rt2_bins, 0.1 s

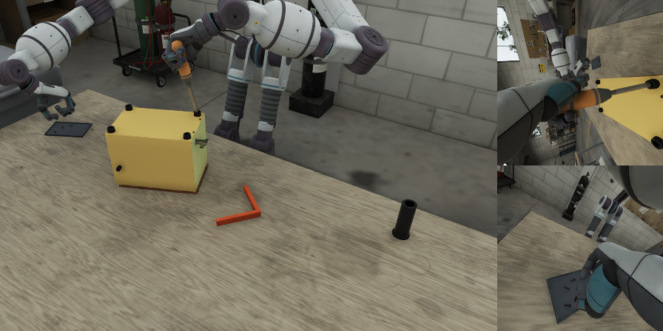R 702 -427 52, 0 0 -100, -92 39 0, 2, tips 24 42 134, 27 75 136, 8 54 93. L 724 123 360, 80 -14 -58, 24 97 8, 0, tips 85 -117 98, 31 -39 88, 7 -40 73. Base. Camera 1609 871 856, -71 -39 -58, -48 88 0

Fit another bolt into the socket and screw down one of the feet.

0 128 128 128 128 128 128 250 128 128 128 128 128 128 128 128 128 126 131 128 124 126 128 255 128 128 128 128 128 128 128 128 128 128 128 128
